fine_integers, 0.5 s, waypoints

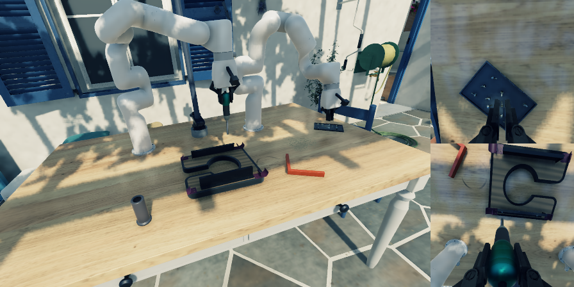R 289 82 279, 0 0 -100, 6 -100 0, 36. L 259 702 74, 17 1 -98, -2 -100 -1, 8. Camera 1072 -183 487, -86 22 -46, 29 95 -8
28919,8188,27879,-31381,-1016,21,3625,25926,70176,7424,-31207,385,-2735,800

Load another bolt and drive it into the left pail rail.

28918,8187,27978,-31377,-1015,20,0,26689,70210,5785,-30807,1799,4398,900
